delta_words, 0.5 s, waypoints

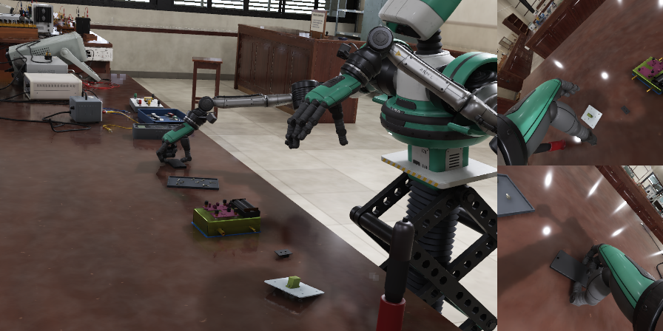R -200 544 1972, 0 100 0, -91 0 -42, 24, tips 16 20 106, 16 74 107, 6 44 73, -10 40 65, -22 39 59. L 157 263 1215, 0 100 0, 93 0 36, 96, tips 15 12 123, 21 -106 124, 4 -106 125, -13 -107 122, -28 -104 102. Base. Camera 540, 2 26 97, 100 -8 0

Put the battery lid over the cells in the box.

R down 3 tipaway 1 close 1t500500500i500500501m500500495r500501495l501501495 L right 0 tipaway 0 B500500500
